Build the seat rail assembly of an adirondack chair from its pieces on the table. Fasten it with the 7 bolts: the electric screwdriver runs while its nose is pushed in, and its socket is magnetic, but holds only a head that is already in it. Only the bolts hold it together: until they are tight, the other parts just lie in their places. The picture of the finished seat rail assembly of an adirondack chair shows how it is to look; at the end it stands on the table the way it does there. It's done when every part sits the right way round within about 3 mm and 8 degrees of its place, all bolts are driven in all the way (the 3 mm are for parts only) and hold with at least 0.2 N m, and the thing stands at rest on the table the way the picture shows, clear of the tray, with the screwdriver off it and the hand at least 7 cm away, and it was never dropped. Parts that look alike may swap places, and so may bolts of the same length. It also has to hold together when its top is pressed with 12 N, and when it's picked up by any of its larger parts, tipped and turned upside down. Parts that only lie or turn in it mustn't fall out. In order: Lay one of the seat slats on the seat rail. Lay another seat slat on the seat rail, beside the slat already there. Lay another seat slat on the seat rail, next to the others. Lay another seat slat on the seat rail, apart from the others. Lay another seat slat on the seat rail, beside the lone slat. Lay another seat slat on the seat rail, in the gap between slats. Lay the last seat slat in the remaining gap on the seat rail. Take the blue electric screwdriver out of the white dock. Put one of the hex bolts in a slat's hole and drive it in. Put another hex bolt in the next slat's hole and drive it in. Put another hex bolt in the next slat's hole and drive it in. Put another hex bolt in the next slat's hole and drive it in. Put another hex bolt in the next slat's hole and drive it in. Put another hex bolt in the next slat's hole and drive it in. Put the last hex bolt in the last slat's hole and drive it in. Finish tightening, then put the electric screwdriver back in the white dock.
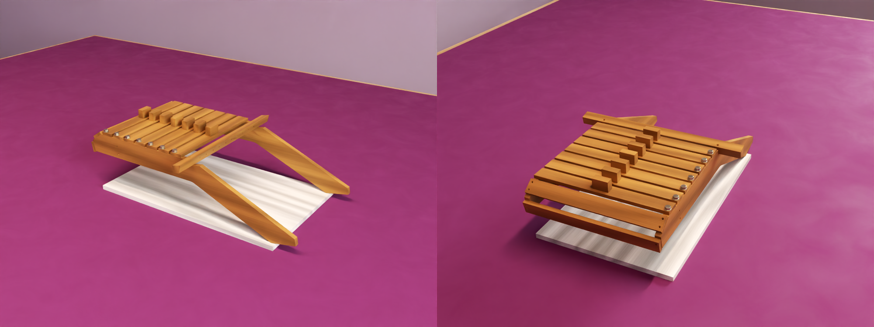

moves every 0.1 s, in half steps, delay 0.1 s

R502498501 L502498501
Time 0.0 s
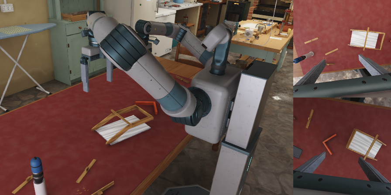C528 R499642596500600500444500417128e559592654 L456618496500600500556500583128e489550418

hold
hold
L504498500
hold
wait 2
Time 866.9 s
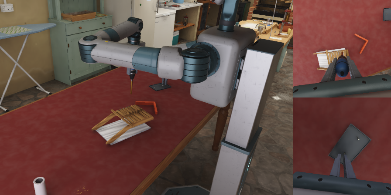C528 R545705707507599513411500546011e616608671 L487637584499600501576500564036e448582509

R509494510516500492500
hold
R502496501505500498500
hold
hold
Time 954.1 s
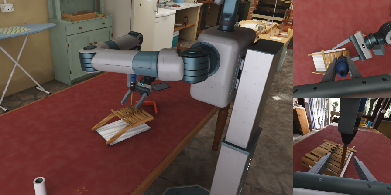C528 R484685574456541420413501548084e593641652 L488655583499600501576500564036e448592508

hold
hold
hold
hold
hold
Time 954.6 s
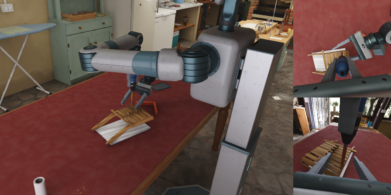C528 R484685574456541420413501548084e593641652 L488655583499600501576500564036e448592508

hold
hold
hold
hold
hold
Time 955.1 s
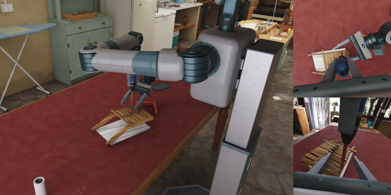C528 R484685574456541420413501548084e593641652 L488655583499600501576500564036e448592508

hold
hold
hold
hold
hold
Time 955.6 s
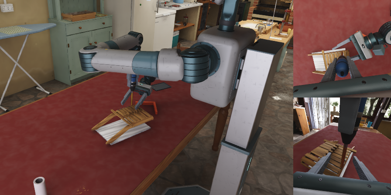C528 R484685574456541420413501548084e593641652 L488655583499600501576500564036e448592508

hold
hold
hold
hold
hold
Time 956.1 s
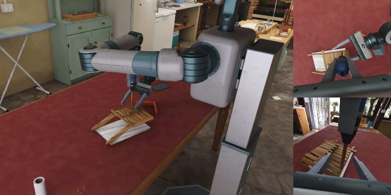C528 R484685574456541420413501548084e593641652 L488655583499600501576500564036e448592508

hold
hold
hold
hold
hold
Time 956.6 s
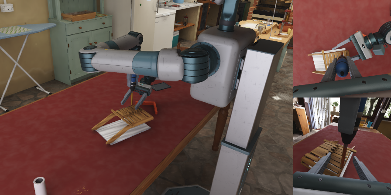C528 R484685574456541420413501548084e593641652 L488655583499600501576500564036e448592508

hold
hold
hold
hold
hold
